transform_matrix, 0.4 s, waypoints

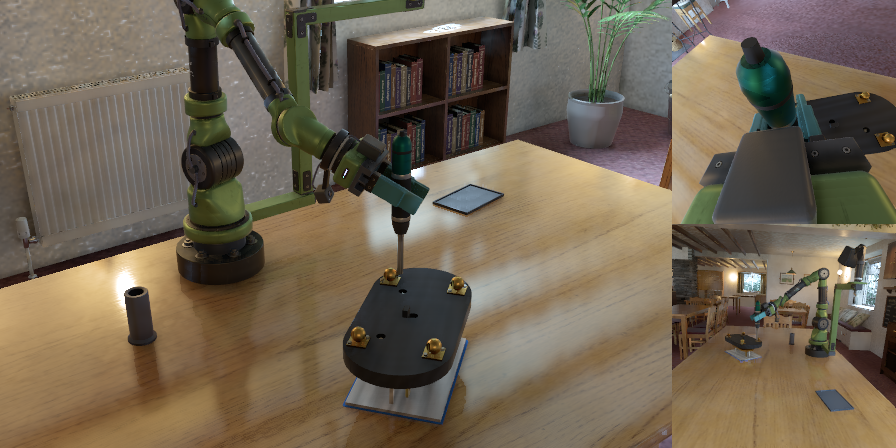R 423 130 248, 73 52 -45, 58 -82 0, 35. Camera 1268 -612 718, -74 52 -42, 58 81 -2
matrix: 0.365 0.578 0.730 0.423 0.255 -0.816 0.519 0.130 0.895 -0.003 -0.446 0.248; gripper: 0.035

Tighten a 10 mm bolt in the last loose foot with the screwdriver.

matrix: 0.362 0.579 0.730 0.419 0.258 -0.815 0.519 0.132 0.896 0.000 -0.445 0.250; gripper: 0.000
